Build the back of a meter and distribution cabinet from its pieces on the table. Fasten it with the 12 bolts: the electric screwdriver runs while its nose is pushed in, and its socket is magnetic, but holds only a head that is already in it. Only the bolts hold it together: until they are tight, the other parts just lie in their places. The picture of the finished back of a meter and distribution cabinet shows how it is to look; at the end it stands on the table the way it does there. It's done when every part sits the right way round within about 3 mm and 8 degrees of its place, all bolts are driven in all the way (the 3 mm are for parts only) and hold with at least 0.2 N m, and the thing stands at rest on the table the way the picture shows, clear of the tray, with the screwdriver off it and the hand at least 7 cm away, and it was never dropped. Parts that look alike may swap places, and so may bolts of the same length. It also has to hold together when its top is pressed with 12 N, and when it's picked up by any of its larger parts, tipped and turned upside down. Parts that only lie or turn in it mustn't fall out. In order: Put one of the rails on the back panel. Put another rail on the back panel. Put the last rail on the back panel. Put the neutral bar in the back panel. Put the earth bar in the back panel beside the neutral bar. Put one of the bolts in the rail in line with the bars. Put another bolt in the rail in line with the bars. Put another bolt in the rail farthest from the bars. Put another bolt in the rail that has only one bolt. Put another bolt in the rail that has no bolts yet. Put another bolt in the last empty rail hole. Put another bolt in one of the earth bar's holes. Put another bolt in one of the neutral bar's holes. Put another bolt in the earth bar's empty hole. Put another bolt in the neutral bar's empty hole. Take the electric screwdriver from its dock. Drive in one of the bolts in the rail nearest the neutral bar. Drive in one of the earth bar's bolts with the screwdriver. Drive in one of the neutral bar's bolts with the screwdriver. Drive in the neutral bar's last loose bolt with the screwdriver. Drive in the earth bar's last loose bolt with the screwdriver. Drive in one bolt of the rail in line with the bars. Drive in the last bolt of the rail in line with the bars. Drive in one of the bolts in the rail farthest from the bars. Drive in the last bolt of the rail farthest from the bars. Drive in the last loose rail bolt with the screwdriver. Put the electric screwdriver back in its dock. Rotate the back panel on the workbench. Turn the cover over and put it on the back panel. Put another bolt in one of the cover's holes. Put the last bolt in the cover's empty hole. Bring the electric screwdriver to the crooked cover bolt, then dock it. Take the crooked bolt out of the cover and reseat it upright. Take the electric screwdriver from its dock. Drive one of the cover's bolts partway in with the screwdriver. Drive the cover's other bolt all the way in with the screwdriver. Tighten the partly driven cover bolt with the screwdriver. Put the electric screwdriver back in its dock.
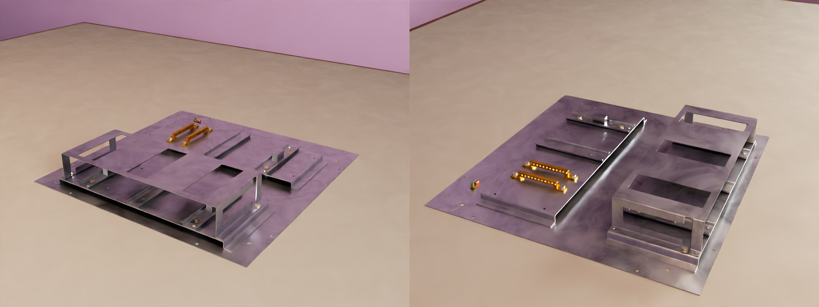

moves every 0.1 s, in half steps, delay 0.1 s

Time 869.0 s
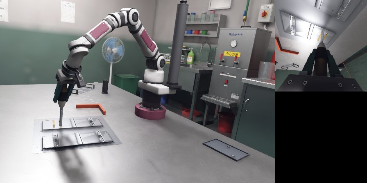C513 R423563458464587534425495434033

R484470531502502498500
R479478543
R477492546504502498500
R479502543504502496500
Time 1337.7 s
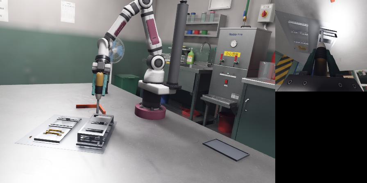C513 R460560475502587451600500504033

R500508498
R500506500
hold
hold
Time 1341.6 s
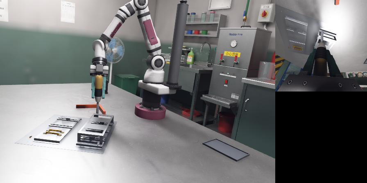C513 R460563474510589455598498517033

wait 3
R500500500498506502500
R500498500498510502500
hold
R500498500500502500500
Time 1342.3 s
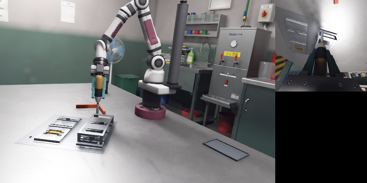C513 R460563474507588453599499513033

hold
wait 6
R500498502500496500500
R502498502500488500500
R502500502500488500500
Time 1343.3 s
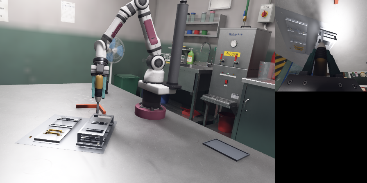C513 R460563474508588453599499515033

R502500500500494500500
hold
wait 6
R500500500
R500502500
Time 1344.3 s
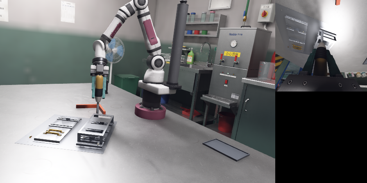C513 R461563474510588454598499519033

hold
hold
R500500502
hold
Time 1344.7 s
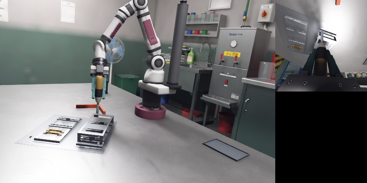C513 R461563474510588454598499519033

hold
hold
hold
hold
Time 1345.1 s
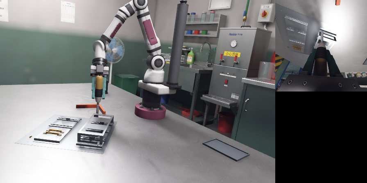C513 R461563475510588454598499519033

hold
R500502500
hold
hold
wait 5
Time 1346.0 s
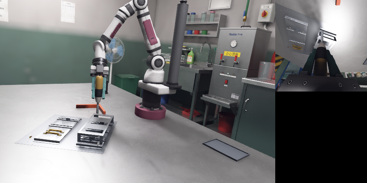C513 R461563474510588454598499519033

hold
hold
hold
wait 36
R500502502
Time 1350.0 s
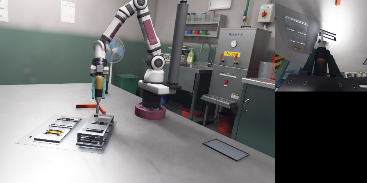C513 R461563474510588454598499519033

hold
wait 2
R500502502
hold
hold
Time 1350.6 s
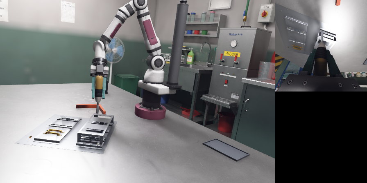C513 R460563475510588453598499519033

hold
R500502502
hold
hold
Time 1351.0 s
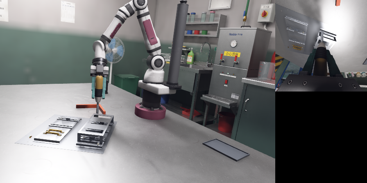C513 R460563475510588453598499519033

hold
R498502502
hold
hold
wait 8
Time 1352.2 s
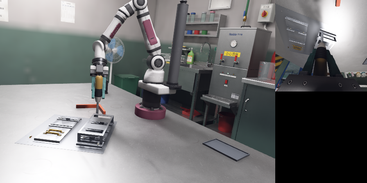C513 R460563475510588454598499519033

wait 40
R500500500
R500498500500500500500
R500498500
R500496500
R500492500
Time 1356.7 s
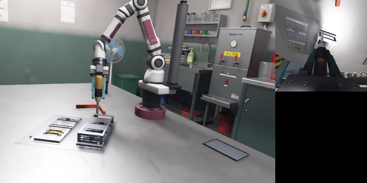C513 R460563475510588454598499519033

R500490500
hold
hold
hold
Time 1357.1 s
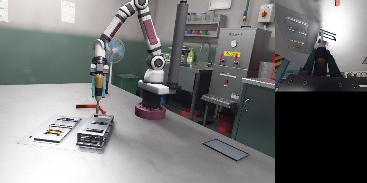C513 R460562475510588454598499519033

hold
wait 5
R500494502
R498488502
R498476504
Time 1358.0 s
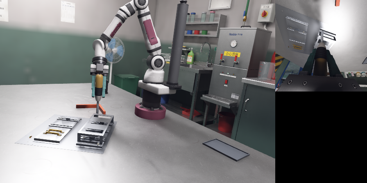C513 R460562475510588454598499519033

R500464506
R501458518500504500500
R497460534500508500500
R494466556500512500500
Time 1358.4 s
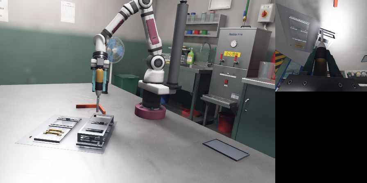C513 R460555477509588453598499518033

R492474576500516498500
R491480590500518498500
R491482594502520500500
R491484598502520500500
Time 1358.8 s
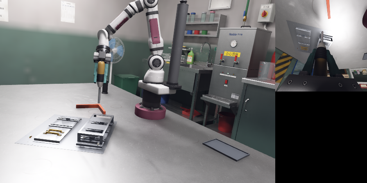C513 R458548493504587451600499507033

R490486602502520498500
R488488603502520498500
R488490605502520498500
R488490603502522498500
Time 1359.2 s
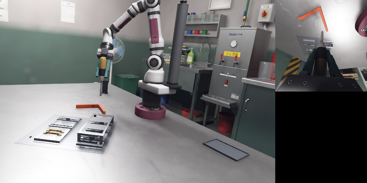C513 R456545514496587451600499491033

R490488602502522500500
R488488601502520500500
R486492601502520500500
R486492601502520500500
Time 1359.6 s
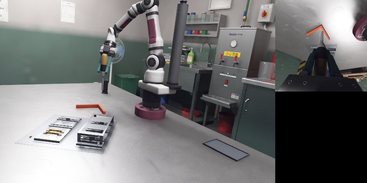C513 R453542534489587452597499477033

R486490601502522500500
R486490601502522498500
R486492601502522500500
R486492601502522500500
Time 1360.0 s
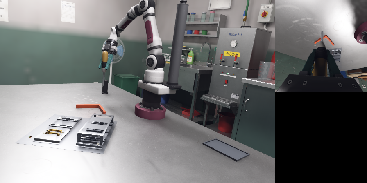C513 R450540559482587454592499460033

R489492599502522500500
R489490597502522500500
R489490595502522500500
R489490597502522502500
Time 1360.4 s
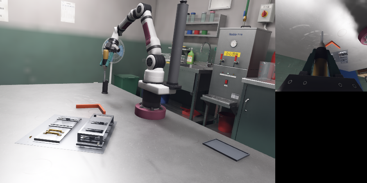C513 R447538580475587458584498446033

R488492603502522502500
R488496605500522502500
R488500603502520502500
R489504591502518500500
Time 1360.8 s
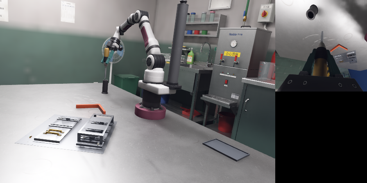C513 R444536602468587462575498434033

R491506574502516500500
R496510552502512502500
R500514530502508502500
R499512514
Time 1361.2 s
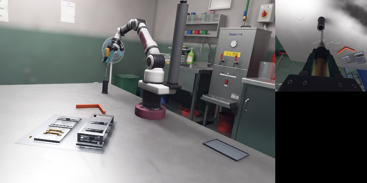C513 R443538618464587466567498426033

R500508506
hold
hold
hold
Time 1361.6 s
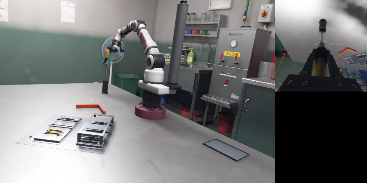C513 R443540620463587467566499425033

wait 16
R500502500
R500504500
R502510500
R502516500
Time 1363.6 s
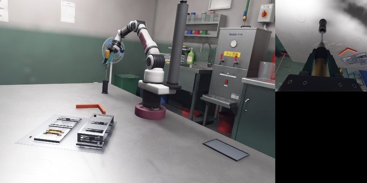C513 R443541620463587467566499425033

R500524500498500500500
R500532500
R500540500
R500544500
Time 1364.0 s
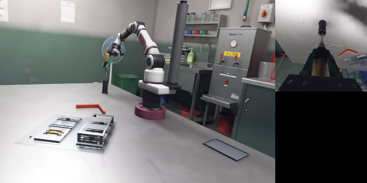C513 R443547620463587466566498425033

R500546500
R502548502
R502546500
R500540500
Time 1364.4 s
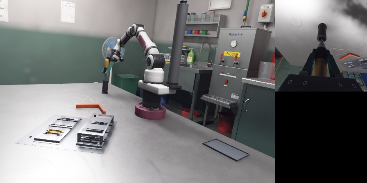C513 R443558620463587466566498425033

R500532500
R500524500
R502516502
R500510500
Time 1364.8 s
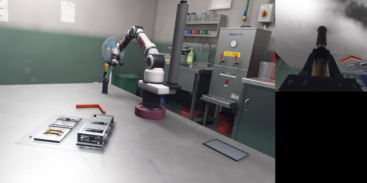C513 R443565620463587466566498425033

R500506500
hold
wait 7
R502502500500500500525
hold
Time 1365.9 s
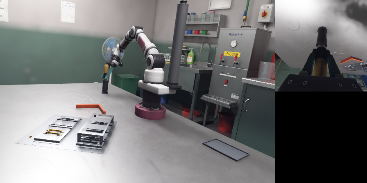C513 R443566620463587466566499425033

hold
hold
hold
hold
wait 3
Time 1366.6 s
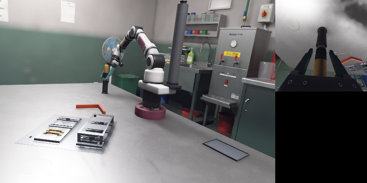C513 R443566620463587466566499425058

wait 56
R502494502
R506486504
R511476509
R517466513
R521456520
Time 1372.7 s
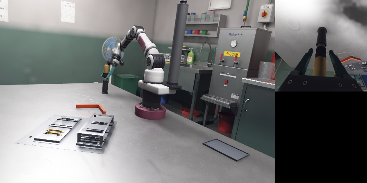C513 R444563621463587466566499425058

R522448522
R521446520
R517448515
R511446509
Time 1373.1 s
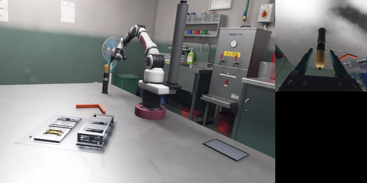C513 R449552625463587467566499425058

R506442502
R503440486500498498500
R501442466502494498500
R502450440504490498500
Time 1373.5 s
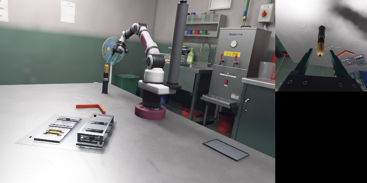C513 R450540626464587467566499425058

R504458418506488496503
R503468406506486494500
R503476402506484494494
R506486398506482496500
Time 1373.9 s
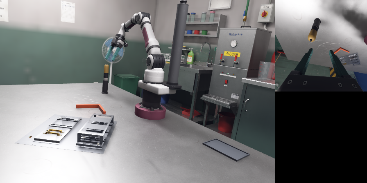C513 R451530610468589469572501430061

R510494396506482494485
R512500395506484494500
R510502394506484494492
R506506392506484494500
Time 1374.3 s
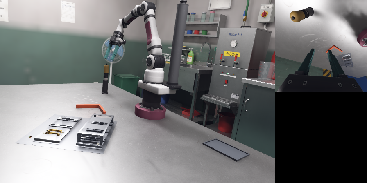C513 R453528590474592471579503438046

R504510392506482494493
R506516396504482494500
R507520400506484494493
R505522400506484494500
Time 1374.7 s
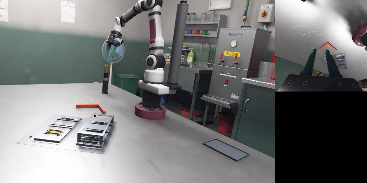C513 R454531564481595475586504450031

R504524398506484496494
R504528398504484496500
R505536402504484496495
R505542404504486496500
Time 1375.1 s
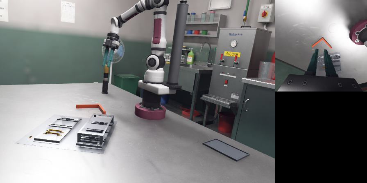C513 R456535545486597479591504459018

R503544404504486496500
R503546406504486496500
R503550408504486498500
R505552408504486498500
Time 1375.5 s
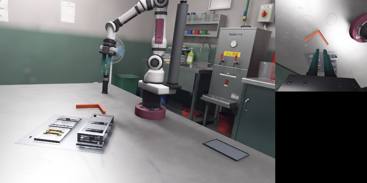C513 R457546522493598484595502470013

R507554410504486496503
R507556412504486496500
R506558414502488498500
R506562418502488498496
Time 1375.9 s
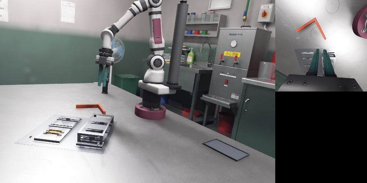C513 R458558503497599490598501481016

R506566424502488498500
R505570432502490498500
R504572442500492498500
R501566458500494498500
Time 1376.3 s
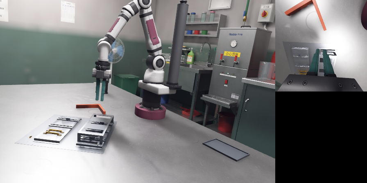C513 R459572487499600494599500489012

R502558474
R501546484
R501534490
R500520494
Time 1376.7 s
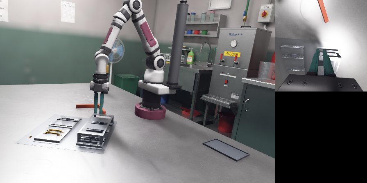C513 R460585481501600495600499492012

R500510496
hold
hold
hold
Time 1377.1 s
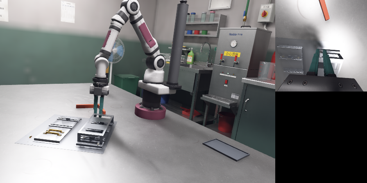C513 R460588480501600494600499492012

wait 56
R500502498500498500500
R500504498
R500508498
R500510498
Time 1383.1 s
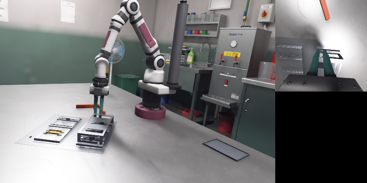C513 R460588480501600494600499493012

R500508498
R500506498
R500506500
R500504500
